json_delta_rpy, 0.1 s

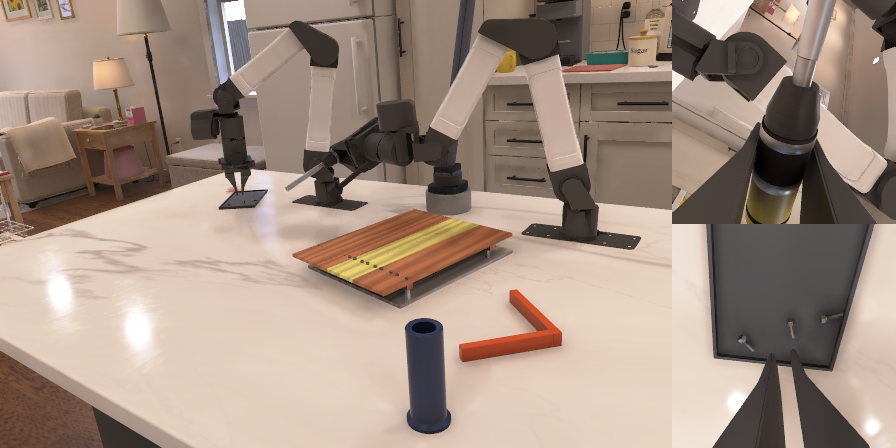R 164 -508 41, 3 -1 -100, -76 65 -3, 11. L 160 -178 154, -40 -91 -4, 32 -18 93, 31. Camera 1110 585 411, -73 -60 -32, -61 79 -10

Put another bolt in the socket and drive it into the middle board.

{"right": {"position": {"x": -2.4, "y": 1.3, "z": -2.6}, "rotation": {"roll": 0.2, "pitch": 0.5, "yaw": 0.3}}, "left": {"grip": 0.35}}
